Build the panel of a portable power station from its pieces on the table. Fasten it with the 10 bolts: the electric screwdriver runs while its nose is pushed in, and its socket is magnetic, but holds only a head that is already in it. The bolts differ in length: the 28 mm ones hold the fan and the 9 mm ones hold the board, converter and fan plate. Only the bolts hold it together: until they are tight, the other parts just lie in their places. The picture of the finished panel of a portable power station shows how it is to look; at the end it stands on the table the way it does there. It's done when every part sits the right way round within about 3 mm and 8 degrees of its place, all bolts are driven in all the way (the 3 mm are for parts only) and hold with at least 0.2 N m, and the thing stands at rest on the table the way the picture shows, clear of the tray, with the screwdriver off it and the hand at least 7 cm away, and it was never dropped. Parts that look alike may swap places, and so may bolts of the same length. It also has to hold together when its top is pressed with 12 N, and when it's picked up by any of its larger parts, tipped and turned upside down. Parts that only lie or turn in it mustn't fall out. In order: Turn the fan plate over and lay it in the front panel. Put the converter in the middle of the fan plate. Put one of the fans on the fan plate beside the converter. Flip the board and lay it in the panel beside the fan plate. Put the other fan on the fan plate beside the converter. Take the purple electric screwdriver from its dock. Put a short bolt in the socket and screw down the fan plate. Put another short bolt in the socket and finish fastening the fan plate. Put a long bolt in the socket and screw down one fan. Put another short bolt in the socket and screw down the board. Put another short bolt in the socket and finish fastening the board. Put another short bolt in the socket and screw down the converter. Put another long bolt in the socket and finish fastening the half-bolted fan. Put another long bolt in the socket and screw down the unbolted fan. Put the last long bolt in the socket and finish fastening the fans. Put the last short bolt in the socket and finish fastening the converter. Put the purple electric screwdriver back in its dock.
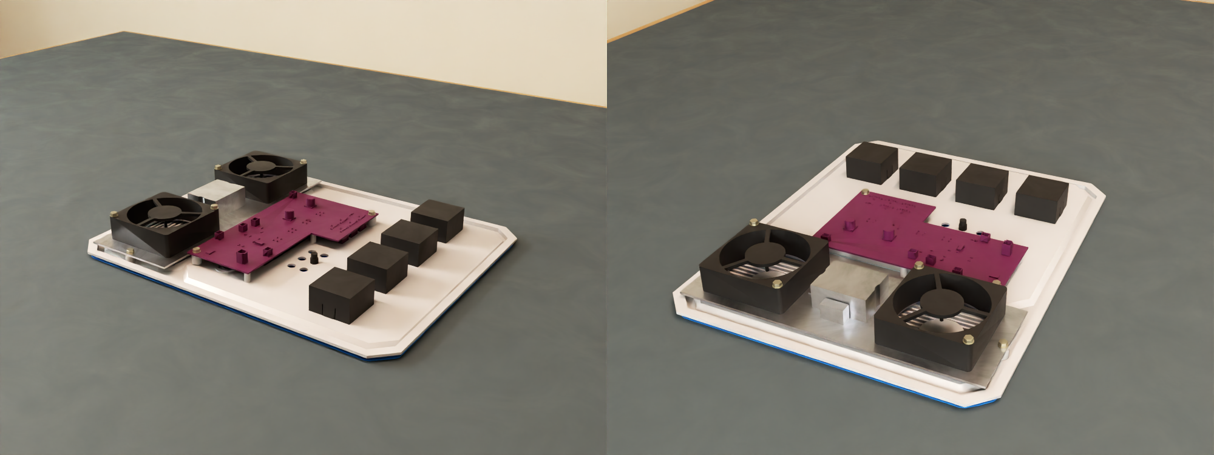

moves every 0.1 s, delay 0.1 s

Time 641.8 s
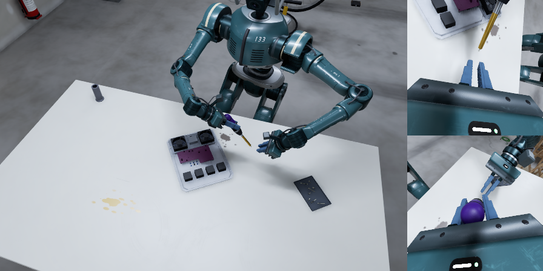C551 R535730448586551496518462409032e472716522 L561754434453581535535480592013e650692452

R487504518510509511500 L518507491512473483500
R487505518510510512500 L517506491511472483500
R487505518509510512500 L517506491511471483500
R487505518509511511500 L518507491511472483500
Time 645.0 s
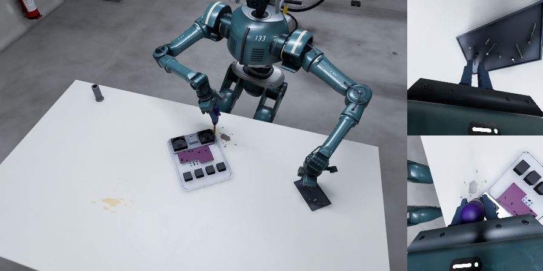C551 R516747474539591488470500405032e451709540 L610780407503599515476515404013e650692452

hold
hold
hold
hold
hold
hold
hold
hold
hold
hold
hold
hold
hold
hold
hold
hold
hold
hold
hold
hold
hold
L500500501
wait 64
R499499501
R499500501
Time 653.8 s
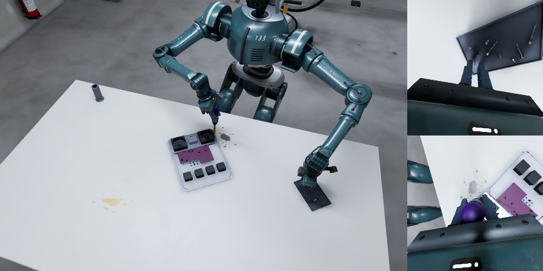C551 R516747474539591488470500405032e451709540 L610780407503599515476515404013e650692452

R499501501499500500500
R499501501
R499500501
R499499500
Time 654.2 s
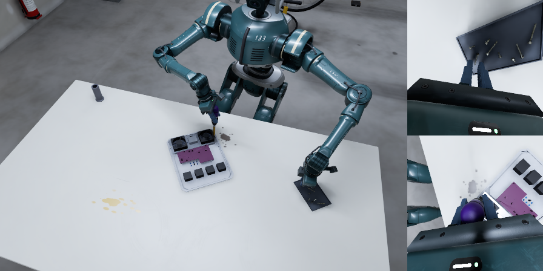C551 R515748474539591487470500405032e451710541 L610780407503599515476515404013e650692452

R499499499
R500499499
R502499500
R502498501
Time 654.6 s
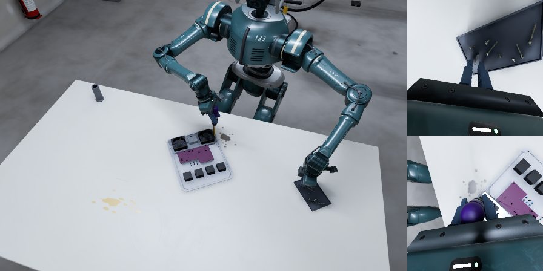C551 R515748473539591488470500405032e451710541 L610780407503599515476515404013e650692452

R501498502
R500498503
R499499503
R498499502
